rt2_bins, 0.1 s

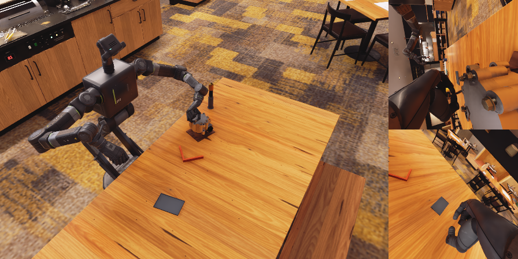R 427 -402 303, 0 0 -100, 94 34 0, 9, tips 18 30 107, 18 64 108, 7 44 74, -10 40 66, -21 39 60. L 497 183 158, 65 -43 -63, 51 86 -6, 0, tips 18 -37 107, 20 -53 108, 7 -45 63, -10 -43 56, -22 -42 51. Base. Camera 1269 -990 1383, -41 61 -67, 84 54 -2

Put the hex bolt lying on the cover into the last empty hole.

0 128 128 128 128 128 128 231 128 128 128 128 128 128 128 128 128 128 128 128 128 128 128 128 128 127 128 128 128 255 128 128 128 128 128 128 128 128 128 128 128 128 128 128 128 128 128 128
